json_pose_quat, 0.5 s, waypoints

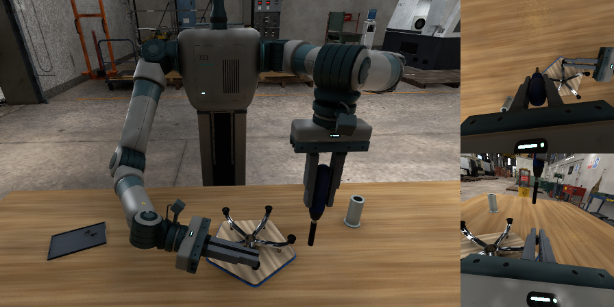R 728 76 81, 17 96 -21, 98 -17 0, 8. L 730 205 247, 0 0 -100, 0 -100 0, 31. Camera 1173 22 586, -89 1 -46, 2 100 -1
{"right": {"position": [0.728, 0.076, 0.081], "rotation": [0.404, -0.595, -0.500, -0.482], "gripper": 0.008}, "left": {"position": [0.730, 0.205, 0.247], "rotation": [0.001, 1.000, 0.001, 0.001], "gripper": 0.031}}

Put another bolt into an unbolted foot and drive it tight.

{"right": {"position": [0.728, 0.075, 0.079], "gripper": 0.023}, "left": {"position": [0.730, 0.205, 0.248], "gripper": 0.015}}
